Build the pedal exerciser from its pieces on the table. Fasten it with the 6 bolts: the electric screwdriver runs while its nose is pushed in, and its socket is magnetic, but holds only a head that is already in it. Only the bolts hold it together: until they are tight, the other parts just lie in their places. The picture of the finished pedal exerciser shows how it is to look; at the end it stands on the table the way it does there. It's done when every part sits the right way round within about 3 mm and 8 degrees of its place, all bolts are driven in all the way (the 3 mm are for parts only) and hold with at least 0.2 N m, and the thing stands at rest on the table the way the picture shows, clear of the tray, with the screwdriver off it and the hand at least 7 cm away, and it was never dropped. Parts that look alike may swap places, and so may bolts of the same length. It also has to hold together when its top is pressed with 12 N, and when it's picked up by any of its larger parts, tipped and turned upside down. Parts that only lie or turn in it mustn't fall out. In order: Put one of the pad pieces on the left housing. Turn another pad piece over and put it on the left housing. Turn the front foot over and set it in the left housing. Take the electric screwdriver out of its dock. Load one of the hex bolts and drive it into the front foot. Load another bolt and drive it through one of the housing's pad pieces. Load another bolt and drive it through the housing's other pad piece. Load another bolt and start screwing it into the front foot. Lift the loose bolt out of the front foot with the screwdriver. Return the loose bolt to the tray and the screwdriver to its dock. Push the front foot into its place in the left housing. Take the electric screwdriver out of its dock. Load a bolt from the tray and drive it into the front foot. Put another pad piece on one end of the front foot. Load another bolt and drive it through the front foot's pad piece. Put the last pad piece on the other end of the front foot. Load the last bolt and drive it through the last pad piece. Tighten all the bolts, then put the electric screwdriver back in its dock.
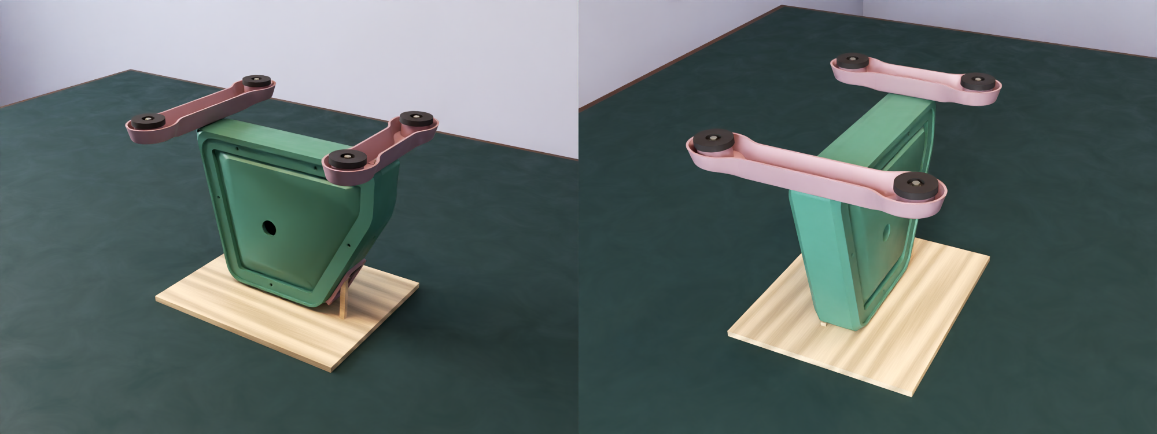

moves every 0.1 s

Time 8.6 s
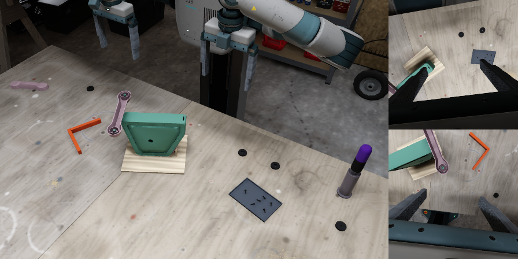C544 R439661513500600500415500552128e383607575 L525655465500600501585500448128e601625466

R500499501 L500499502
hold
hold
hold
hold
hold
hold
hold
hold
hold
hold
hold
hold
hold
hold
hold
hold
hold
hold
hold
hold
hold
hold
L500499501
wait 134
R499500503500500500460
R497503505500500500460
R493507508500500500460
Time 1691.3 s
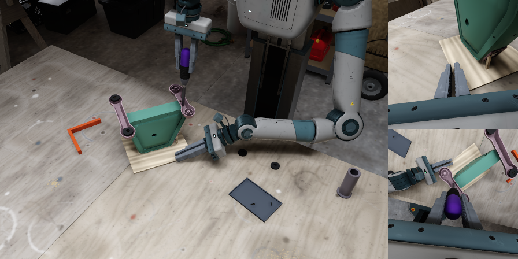C544 R495660486493600498408495538033e432594540 L486738463412546489488500599008e630707475

R500510500
R500510500
hold
R500508500503502501500
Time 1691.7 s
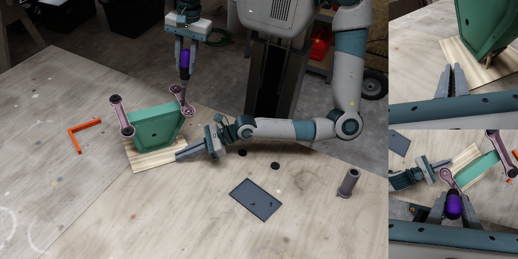C544 R495661487493600498408494538033e432594539 L486738463412546489488500599008e630707475

hold
hold
R500509500502500500500
R499505500502500499500
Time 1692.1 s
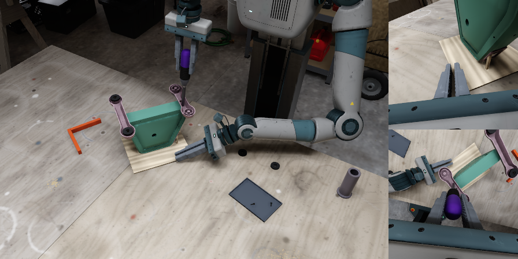C544 R495661487493600498408494539033e432594539 L486738463412546489488500599008e630707475

R496501500502500497500
R494498500502500496500
R493496500503500494500
R494497500
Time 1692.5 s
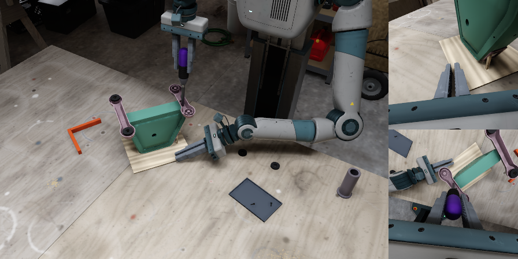C544 R493660487497600498408498538033e431595542 L486738463412546489488500599008e630707475

hold
R497500500503500498500
hold
R499500500503500499500
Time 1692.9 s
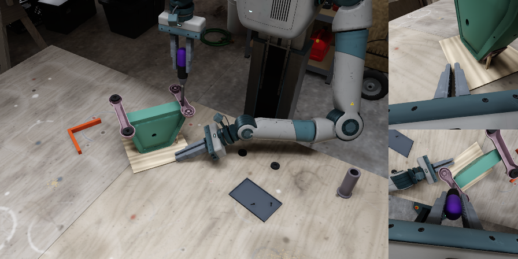C544 R492660487499600498408500538033e430596544 L486738463412546489488500599008e630707475

hold
hold
hold
hold
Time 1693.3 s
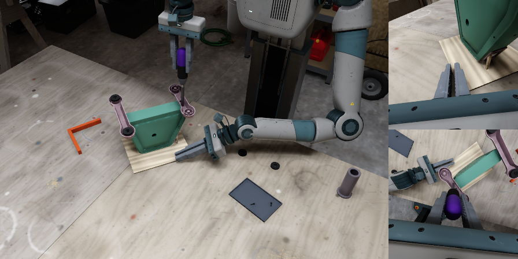C544 R492660487499600498408500538033e430596544 L486738463412546489488500599008e630707475

hold
hold
hold
hold
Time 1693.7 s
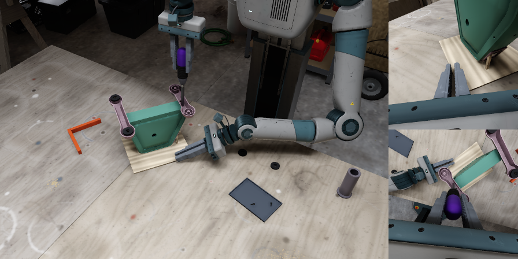C544 R492660486499600498408500538033e430596544 L486738463412546489488500599008e630707475

hold
hold
hold
hold
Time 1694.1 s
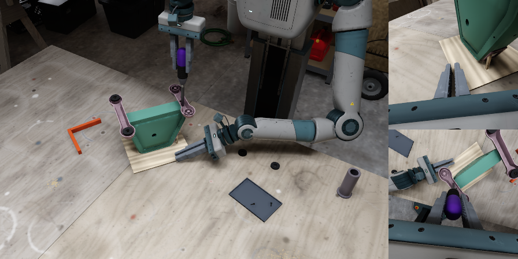C544 R492660486499600498408500538033e430596544 L486738463412546489488500599008e630707475

hold
hold
hold
hold
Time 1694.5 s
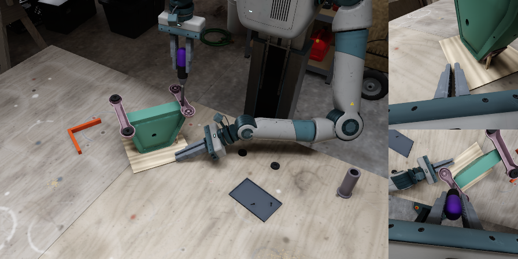C544 R492660486499600498408500538033e430596544 L486738463412546489488500599008e630707475

hold
hold
hold
hold
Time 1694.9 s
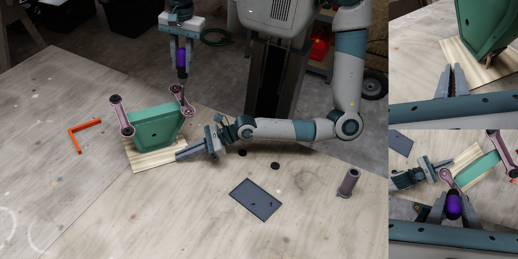C544 R492660486499600498408500538033e430596544 L486738463412546489488500599008e630707475

hold
R499500501504500499500
hold
hold
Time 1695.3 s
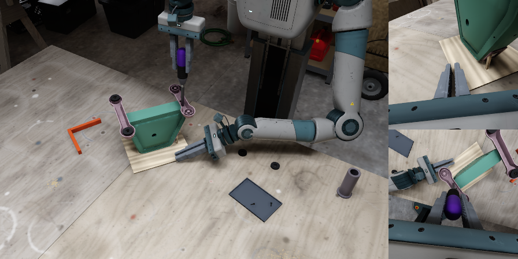C544 R492660486499600498408500538033e430596544 L486738463412546489488500599008e630707475

R500500501
hold
hold
hold
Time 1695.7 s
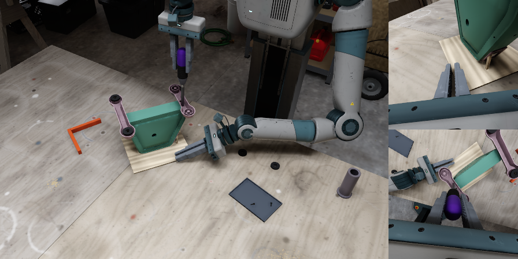C544 R492660486499600498408500538033e430596544 L486738463412546489488500599008e630707475

R499500501505500499500
hold
hold
R500500501505500499500
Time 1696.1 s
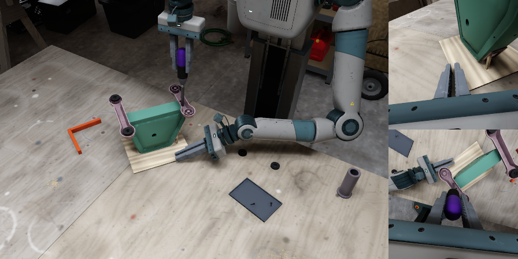C544 R492660486499600499408500538033e430596544 L486738463412546489488500599008e630707475

hold
R499500501505500499500
hold
R499500501
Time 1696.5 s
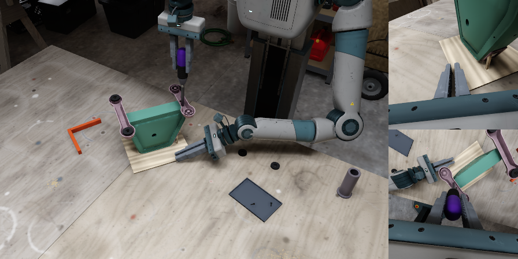C544 R492660486500600499408500538033e430596543 L486738463412546489488500599008e630707475

hold
hold
hold
hold
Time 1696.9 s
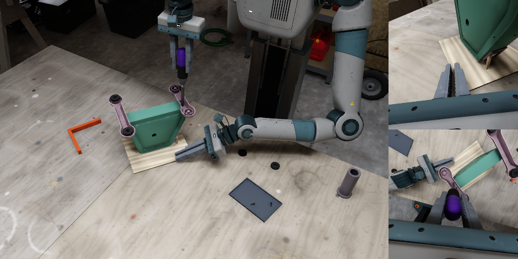C544 R492660486500600500408500538033e430596543 L486738463412546489488500599008e630707475

hold
hold
hold
hold
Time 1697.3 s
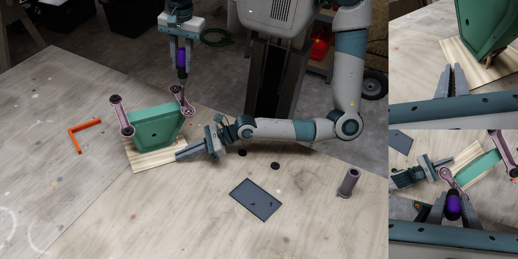C544 R492660486500600500408500538033e430596543 L486738463412546489488500599008e630707475

hold
hold
hold
hold
